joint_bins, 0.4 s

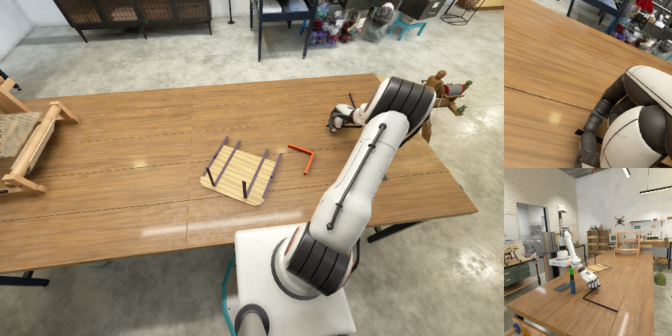R joints 38 52 84 -98 -28 101, 712 -358 3, 13 15 -98, 96 -26 9, 0, tips 25 58 154, 26 77 156, 9 63 90, -14 61 80, -32 59 73. Torso joints 497. Base. Camera 11 146 789, 53 -6 -85, -12 -99 0

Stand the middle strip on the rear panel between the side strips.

132 115 124 97 118 164 0 128 128 128 128 128 128 128 128 129 128 128 128 128 128 128 128 128 128 128
